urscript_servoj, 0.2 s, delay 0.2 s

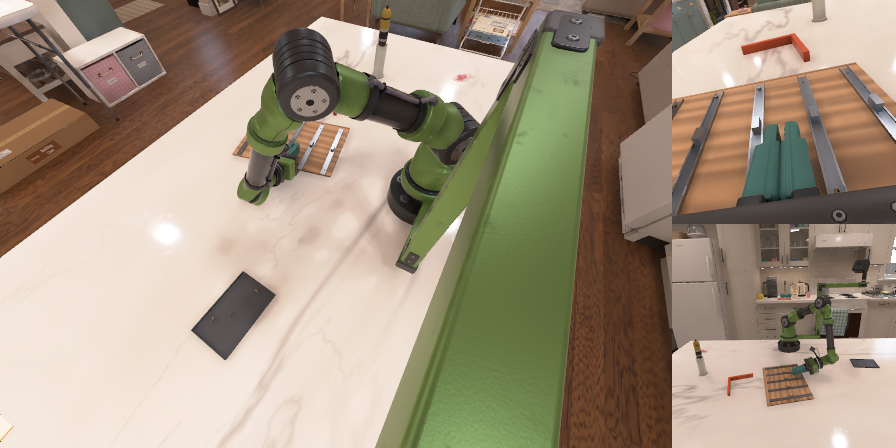R joints -48 56 -17 103 -77 88 -53, 377 29 36, 18 -94 -28, -98 -18 0, 5. Camera 12 442 530, 24 -44 -87, -88 -48 0
servoj([-0.8439, 0.9813, -0.2946, 1.8018, -1.3514, 1.5389, -0.9181])
rq_move(242)

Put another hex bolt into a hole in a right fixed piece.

servoj([-0.7750, 0.7437, -0.2421, 1.9452, -1.3012, 1.3749, -0.9305])
rq_move(247)
